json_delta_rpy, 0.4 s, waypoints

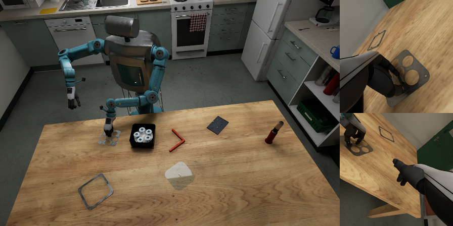R 479 -288 901, 0 2 -100, 97 25 0, 0, tips 65 96 80, 23 80 105, 5 84 111. L 570 0 776, 0 0 -100, -99 -15 0, 17, tips 15 -24 124, 15 -68 126, 7 -44 74. Base. Camera 1228 669 1902, -63 -21 -75, -29 96 -3

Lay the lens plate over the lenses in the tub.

{"right": {"position": {"x": 0.1, "y": 0.0, "z": 0.0}, "thumb": {"thumb_x": 0.0, "thumb_y": 0.1, "thumb_z": -0.1}, "index": {"index_x": 0.0, "index_y": -0.1, "index_z": 0.1}, "middle": {"middle_x": 0.2, "middle_y": -0.8, "middle_z": 0.6}}, "left": {"position": {"x": -0.7, "y": -3.3, "z": -1.1}, "grip": 0.10, "thumb": {"thumb_x": -0.3, "thumb_y": -5.1, "thumb_z": 0.0}, "index": {"index_x": 0.0, "index_y": 5.0, "index_z": 0.0}, "middle": {"middle_x": 0.0, "middle_y": 0.0, "middle_z": 0.1}}}
